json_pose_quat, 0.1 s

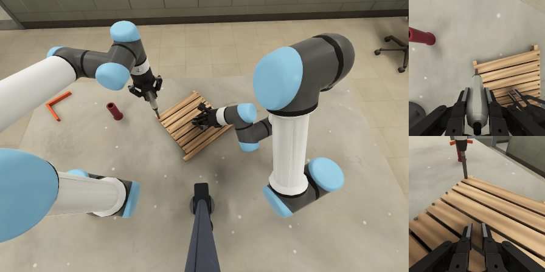R 386 6 52, 30 72 -63, 92 -38 0, 15. L 426 194 205, 0 -1 -100, 38 -93 1, 27. Camera -97 -3 844, 45 -2 -89, -5 -100 0
{"right": {"position": [0.386, 0.006, 0.052], "rotation": [0.237, -0.750, -0.503, -0.357], "gripper": 0.015}, "left": {"position": [0.426, 0.194, 0.205], "rotation": [0.003, 0.981, 0.192, -0.002], "gripper": 0.027}}

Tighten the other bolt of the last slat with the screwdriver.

{"right": {"position": [0.386, 0.006, 0.048], "rotation": [0.234, -0.752, -0.504, -0.355]}, "left": {"position": [0.426, 0.194, 0.203], "rotation": [0.003, 0.982, 0.191, 0.000], "gripper": 0.017}}
